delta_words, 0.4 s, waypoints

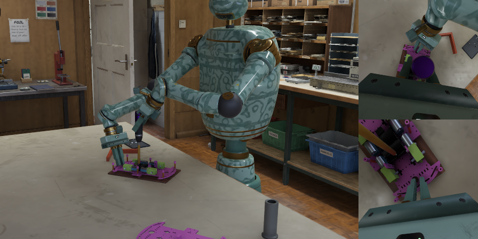R -245 596 1756, 26 93 -27, -72 0 -69, 10. L -166 435 1726, -52 83 20, 36 -1 93, 31. Base. Camera 626, 0 23 97, 100 -1 0

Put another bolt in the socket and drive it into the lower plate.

R right 1 down 2 away 1 tipaway 0 L left 2 down 6 near 2 close 10 B500500500
